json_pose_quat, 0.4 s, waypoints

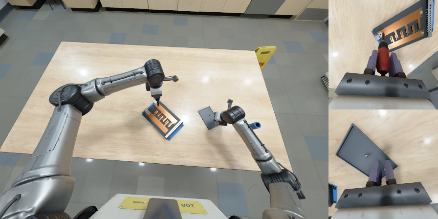R 436 -337 45, 17 -3 -99, -16 -99 0, 13. L 515 62 201, 0 1 -100, -99 -16 0, 29. Base. Camera 216 3 734, 36 2 -93, 5 -100 0
{"right": {"position": [0.436, -0.337, 0.045], "rotation": [0.009, 0.993, -0.078, 0.086], "gripper": 0.013}, "left": {"position": [0.515, 0.062, 0.201], "rotation": [0.004, -0.761, 0.648, 0.003], "gripper": 0.029}, "base": [0.000, 0.000, 0.000]}

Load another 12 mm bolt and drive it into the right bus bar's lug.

{"right": {"position": [0.436, -0.337, 0.044]}, "left": {"position": [0.515, 0.061, 0.200], "rotation": [0.004, -0.762, 0.648, 0.003], "gripper": 0.000}}
